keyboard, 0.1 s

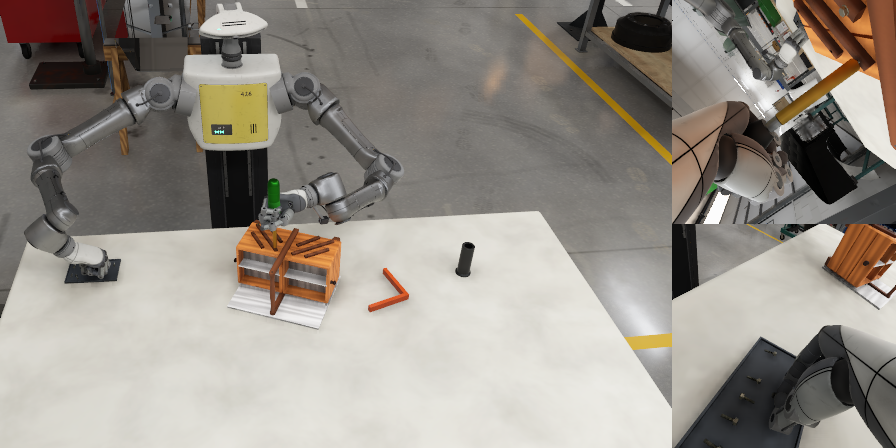R -656 1326 1466, -11 98 19, 98 8 17, 0, tips 19 45 123, 19 57 124, 7 47 75, -11 45 67. L -134 1057 1363, -31 5 -95, 95 -5 -31, 0, tips 22 -64 115, 22 -41 72, 6 -39 73, -10 -36 67. Base. Camera 1333, 3 60 80, 100 -5 0

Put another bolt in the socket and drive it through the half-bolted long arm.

-
